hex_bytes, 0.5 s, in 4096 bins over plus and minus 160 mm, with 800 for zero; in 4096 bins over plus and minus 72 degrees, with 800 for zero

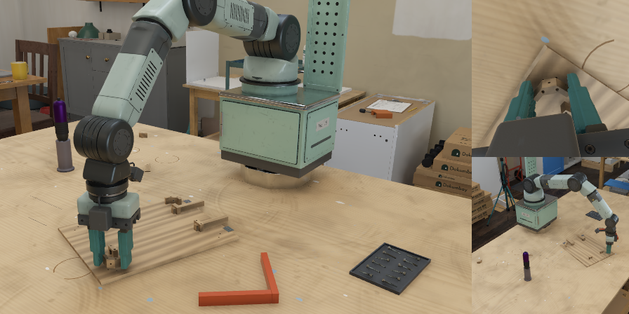R -211 455 750, 0 100 0, -99 0 16, 40. Camera 485, 1 33 95, 100 -2 0

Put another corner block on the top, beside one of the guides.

7FE80183A800800800A4E
